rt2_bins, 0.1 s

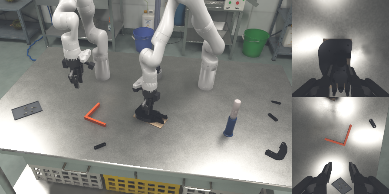R 431 -323 231, 1 0 -100, 100 -1 1, 43. L 384 22 58, 0 0 -100, -93 37 0, 33. Camera 1390 157 978, -76 -12 -64, -15 99 0

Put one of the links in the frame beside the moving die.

0 128 128 128 128 128 128 127 128 128 130 128 128 128 156
